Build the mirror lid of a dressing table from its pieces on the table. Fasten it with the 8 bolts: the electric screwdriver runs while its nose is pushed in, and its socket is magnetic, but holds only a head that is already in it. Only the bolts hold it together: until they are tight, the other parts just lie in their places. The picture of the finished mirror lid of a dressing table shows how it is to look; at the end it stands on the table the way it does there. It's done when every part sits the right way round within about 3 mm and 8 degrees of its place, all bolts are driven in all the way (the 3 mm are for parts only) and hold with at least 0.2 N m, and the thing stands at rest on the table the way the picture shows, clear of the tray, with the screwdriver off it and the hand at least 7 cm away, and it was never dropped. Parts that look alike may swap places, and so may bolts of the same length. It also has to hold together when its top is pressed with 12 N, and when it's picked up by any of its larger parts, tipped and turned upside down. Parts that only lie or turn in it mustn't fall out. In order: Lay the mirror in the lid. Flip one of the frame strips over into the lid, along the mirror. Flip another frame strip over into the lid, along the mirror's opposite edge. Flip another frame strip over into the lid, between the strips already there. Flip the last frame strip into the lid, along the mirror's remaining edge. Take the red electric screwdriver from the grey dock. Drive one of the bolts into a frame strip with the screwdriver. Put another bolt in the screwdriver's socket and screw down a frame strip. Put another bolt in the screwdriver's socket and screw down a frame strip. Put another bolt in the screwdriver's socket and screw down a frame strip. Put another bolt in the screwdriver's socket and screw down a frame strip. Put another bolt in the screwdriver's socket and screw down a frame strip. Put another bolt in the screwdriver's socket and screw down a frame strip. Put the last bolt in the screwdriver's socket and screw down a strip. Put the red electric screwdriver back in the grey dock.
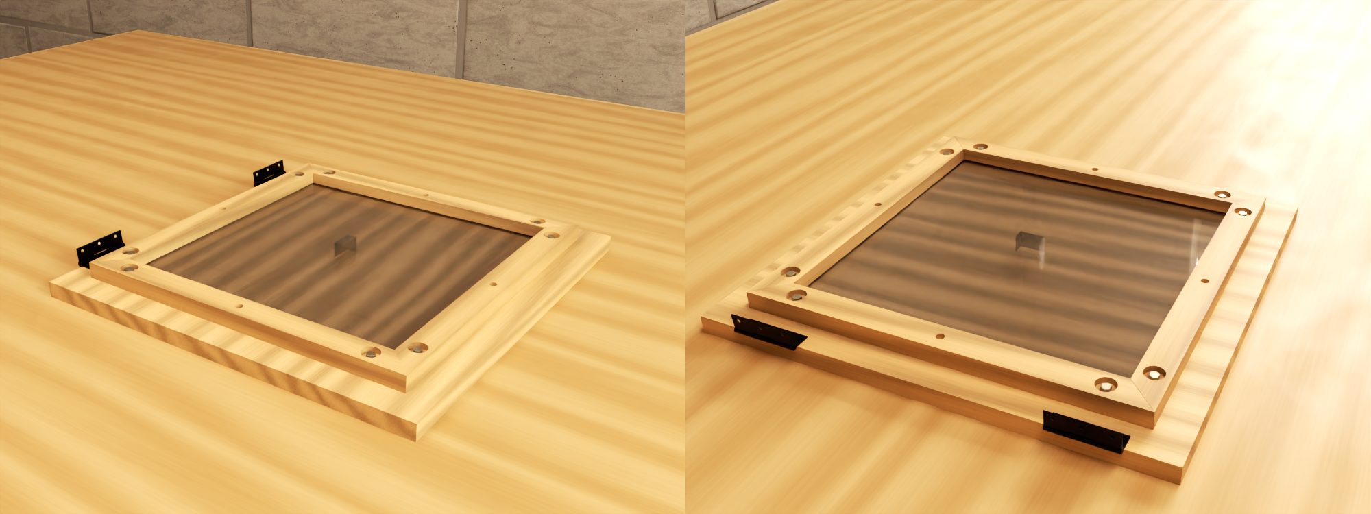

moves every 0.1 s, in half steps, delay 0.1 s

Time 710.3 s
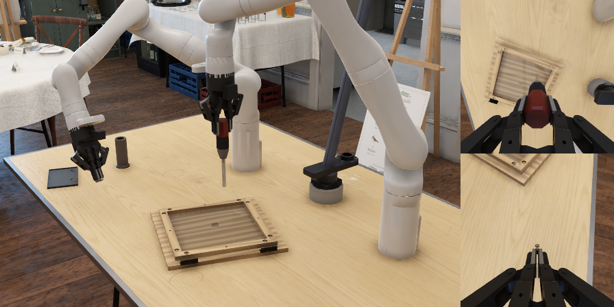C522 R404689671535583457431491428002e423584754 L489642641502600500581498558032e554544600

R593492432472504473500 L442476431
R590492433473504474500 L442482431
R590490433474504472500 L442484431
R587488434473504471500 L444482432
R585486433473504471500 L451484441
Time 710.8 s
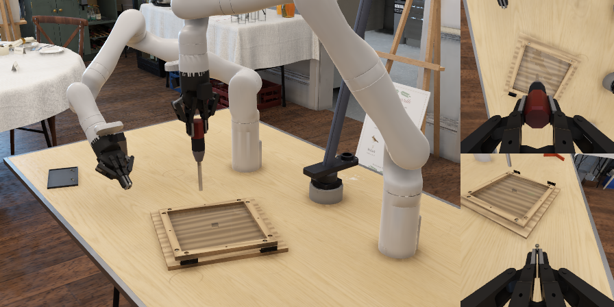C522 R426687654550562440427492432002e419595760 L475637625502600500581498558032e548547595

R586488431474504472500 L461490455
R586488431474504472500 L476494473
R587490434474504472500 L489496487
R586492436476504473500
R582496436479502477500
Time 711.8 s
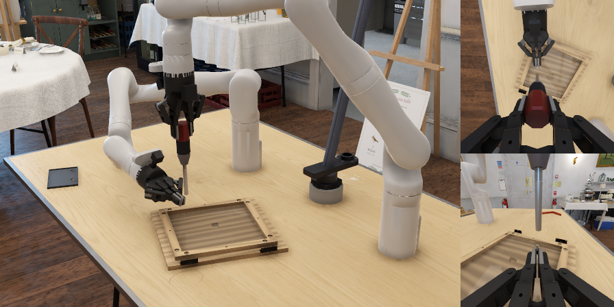C522 R466685621563516424423500436002e409642755 L468635616502600500581498559032e543551592

R510502487
R505502496
hold
hold
hold
hold
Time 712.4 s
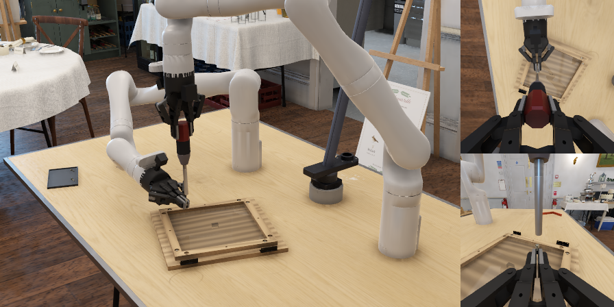C522 R468685619563516424423500437002e408644752 L468635616502600500581498559032e543551592

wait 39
R500498500497500501500
R499496497493500505500
R497496496490500510500
R498492495483500518500
R499490493478500520500
R502492492480500519500
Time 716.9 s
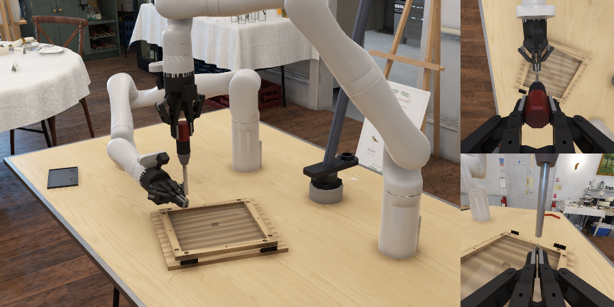C522 R467684618561514422423488437002e409647753 L468635616502600500581498559032e543551592

R498490495485500515500
R499490497491500509500
R498492499
R500492500
R500492500
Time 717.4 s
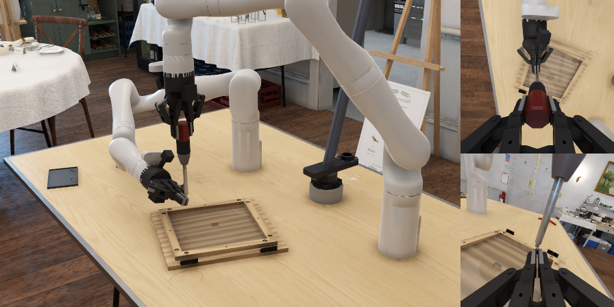C522 R467682616560512421425472439002e410651754 L468635616502600500581498559032e543551592

R498494499
hold
R497498498
R497498498501500498500
R498498499506500494500
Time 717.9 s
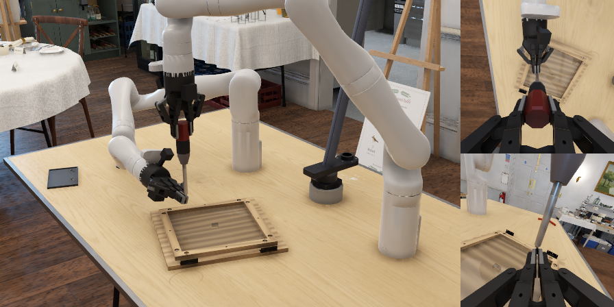C522 R467681616560512421425472439002e409650754 L468635616502600500581499559032e543550592

R502498501510500487500
R502498501512500482500
R503498502516500479500
R503498502516500479500
R503498502514500483500
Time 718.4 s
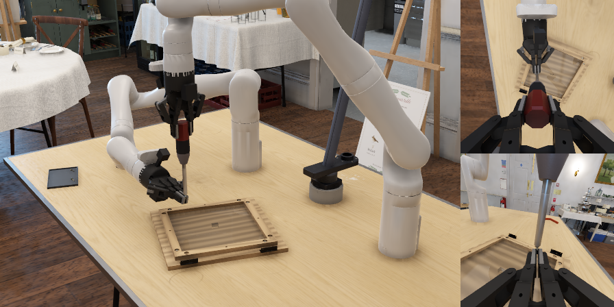C522 R467681617562512422423490437002e409646752 L468635616501600499581499559032e543550592

R503500502509500489500
R503500502505500496500 L502500501503494499500
R503500502501500498500 L499500502502478501500
L499500502500466500500
L499500502500462500500
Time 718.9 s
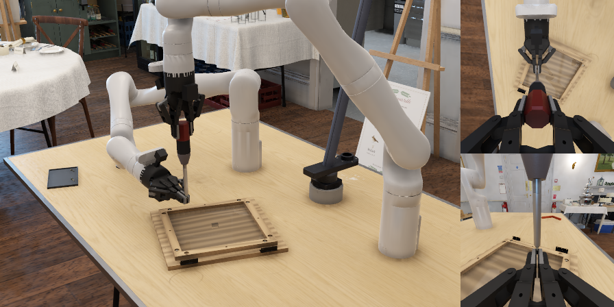C522 R468681617563513423422499437002e408645752 L468635616502600500577499564032e543550592

L501500498501460503500
L500500500501460503500
L502500501500462500500
L500500500500462500500
L500500500500460500500
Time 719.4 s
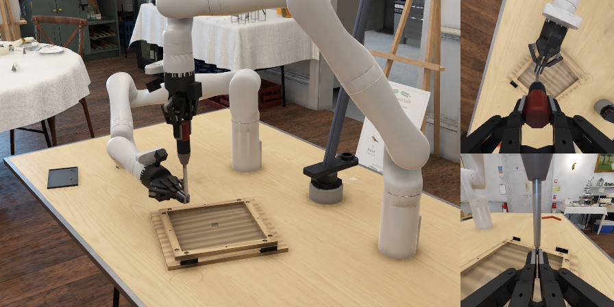C522 R468681617563512423423499437002e408645752 L468635616501600500548499588032e544550594

L500500500500460500500
L500500500499462502500
L500500500499462502500
L500498500500462500500
L499498497500462500500
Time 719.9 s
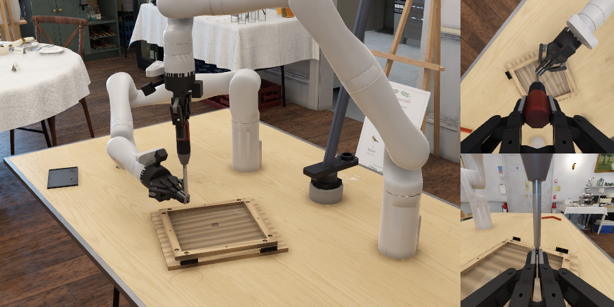C522 R468681617563512423423499437002e408645752 L468635615500600500513500599032e545549597

L500498500500462500500
L500498500499462502500
R498498499 L500500500499468502500
L501498498500482500500
R500496500
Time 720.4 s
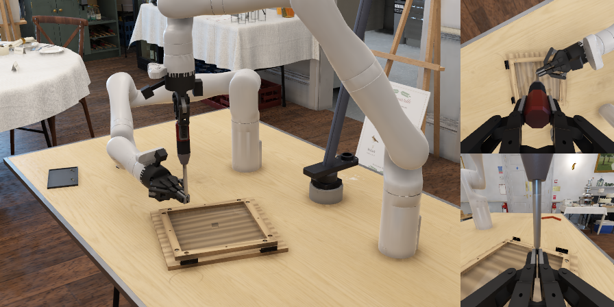C522 R468681617563512423422499437002e408645752 L468635615499600500477500597032e545549599

R500496500 L500500500
hold
hold
hold
hold
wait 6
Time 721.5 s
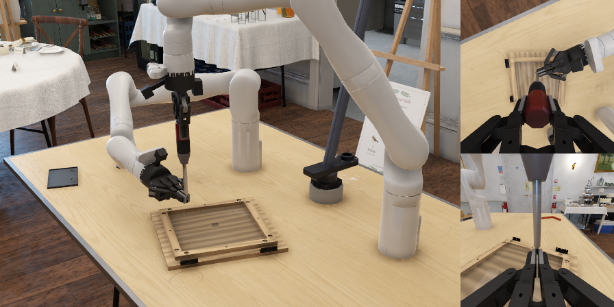C522 R468680617563512423423499437002e408645752 L468635615499600500476500597032e545549599

hold
hold
hold
hold
hold
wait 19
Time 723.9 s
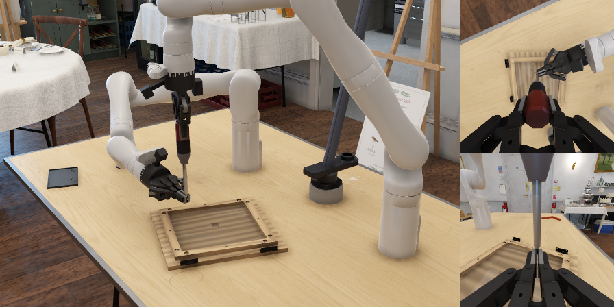C522 R468680617563512423423499437002e408645752 L468635615499600500476500597032e545549599

hold
hold
hold
hold
hold
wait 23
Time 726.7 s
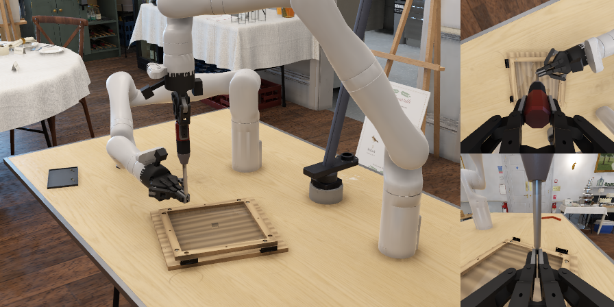C522 R468680617563512423423499437002e408645752 L468635615499600500476500597032e545549599

hold
hold
hold
hold
hold
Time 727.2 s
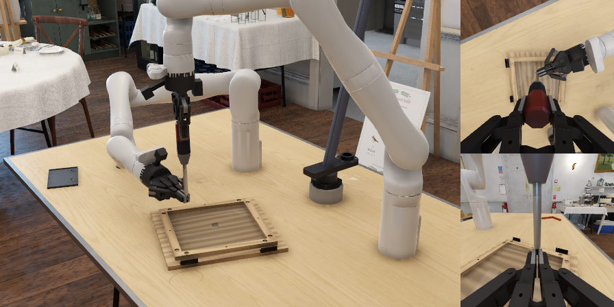C522 R468680617563512423423499437002e408645752 L468635614500600500476500597032e545549599

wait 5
R500500500500500500508
hold
hold
hold
hold
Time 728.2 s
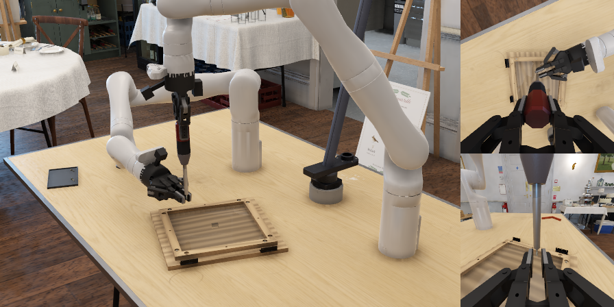C522 R468680617563512423423499437014e408644752 L468635615500600500476500597032e545549599

R491500511
R478496527501500498500
R462496540510502494500e505452532 L500498488
R457498549523502488503 L501500473
R449502550535506483500 L502514446
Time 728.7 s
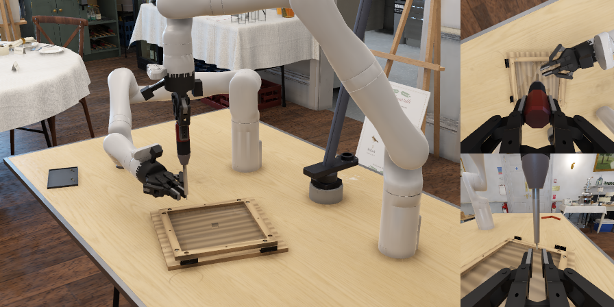C522 R463679624562514423422505438014e410635758 L468635613500600500476500597032e545549598

R451506543544508479500 L501530428
R453508540549510477494 L503542412
R453508540550512475500 L504542411
R453508540548514476500 L507544417
R452508542547516478500 L508546429
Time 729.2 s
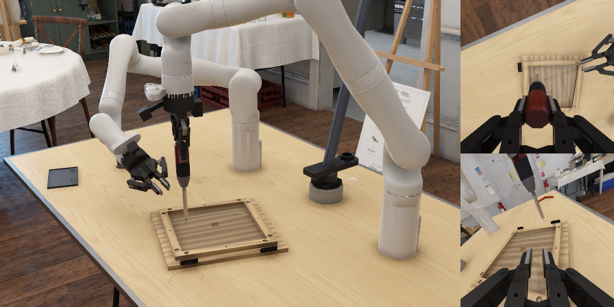C522 R449681636560533427422545457011e414607757 L469645592500600500476500597032e546548588

R454508541547518478500 L507544454
R452508542546520480500 L503536479
R453508543546522480500 L501520498
R453508543546524480500
R453508543545526481500
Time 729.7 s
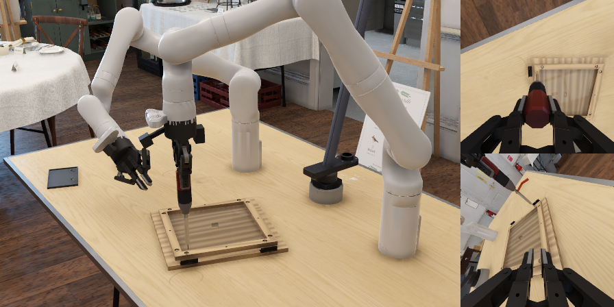C522 R438682646556550433429570492011e419589751 L470654584500600500476500597032e545549585

R452506542544528483500
R449506543544530483500
R452508542543530485500
R452508542542532487500
R453506543542534487500
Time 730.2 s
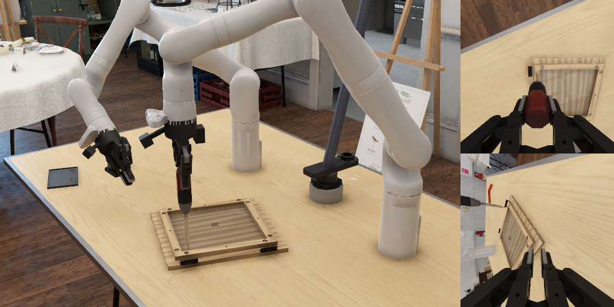C522 R423684659548568444448573544011e428573740 L470654584500600500476500597032e545549586

R453506543539536487500
R454506541538538489500
R452508542538538489500
R450506541537540491500
R451506543536542493500
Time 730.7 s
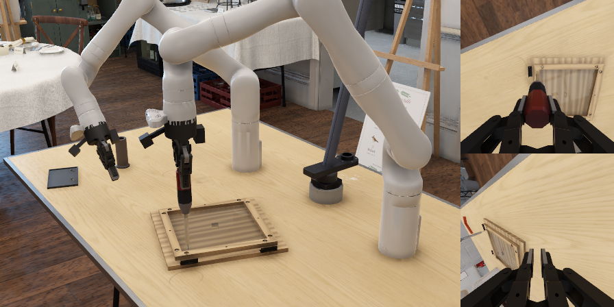C522 R412685669539580454476557578011e432567732 L470654584500600500476500597032e545549586

R453506543535542494500
R453508543534542496500
R452508542531544497500
R451506543530546499500
R452506542530546500500
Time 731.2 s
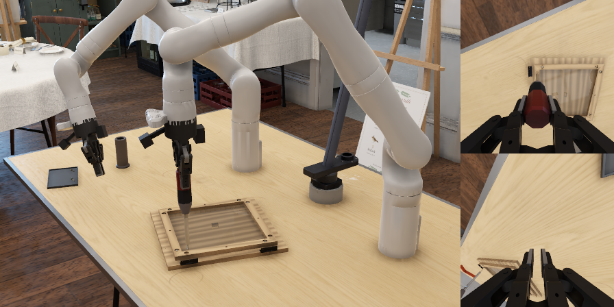C522 R398687681528590467515530594011e435564722 L470654584500600500476500597032e545549586

R452506542529546502500
R453506543529548502500
R452504544528548504500
R452504544526548507500
R450506545523548508500
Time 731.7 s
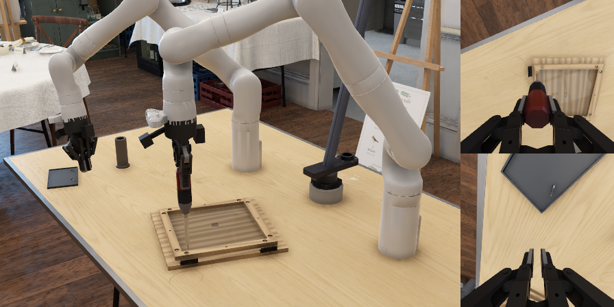C522 R385688692516597482556506583011e437564712 L470654584500600500476500597032e545549586

R452508542522548510500
R456518537519546511500
R462530531516540509500
R475540520510526506500
R490538506504510505500
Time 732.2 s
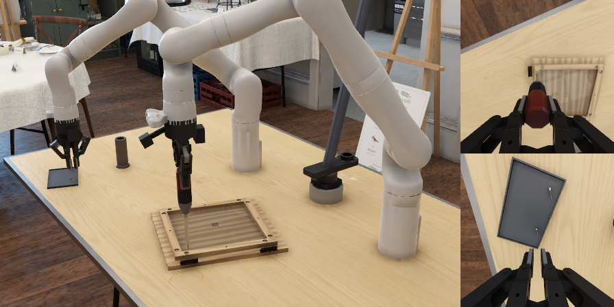C522 R372692703503600496586500551011e436568703 L470654584500600500476500597032e545549586

R499524502
R502510501502500501500
hold
hold
hold
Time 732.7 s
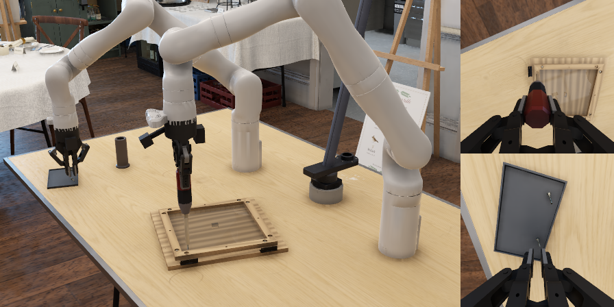C522 R371698704501600498588500547011e434571701 L470654584500600500476500597032e546549586

hold
hold
hold
hold
hold
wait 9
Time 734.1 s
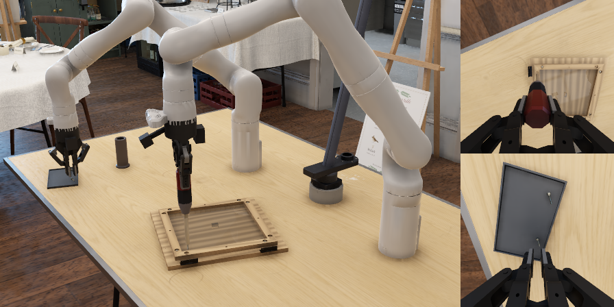C522 R371698704501600498588500547011e434570701 L470654584500600500476500597032e545549586

hold
hold
hold
hold
hold
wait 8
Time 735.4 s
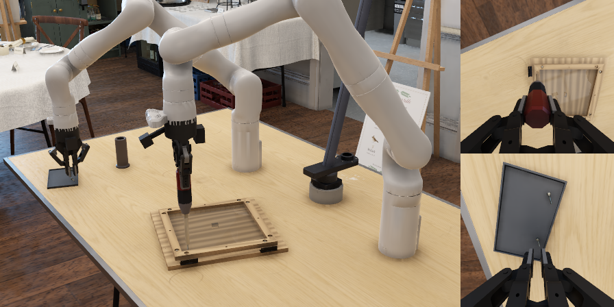C522 R371698704501600498588500547011e434570701 L470654584500600500476500597032e545549586

hold
hold
hold
hold
hold
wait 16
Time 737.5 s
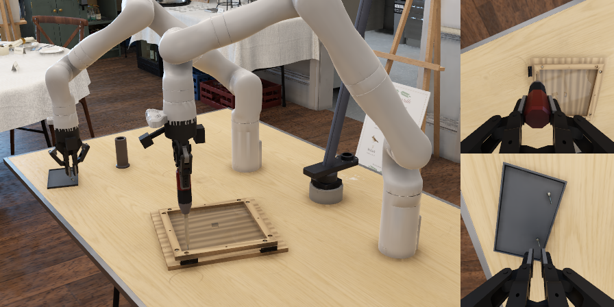C522 R371698704501600498588500547011e434570701 L470654584500600500476500597032e545549586

hold
hold
hold
hold
hold
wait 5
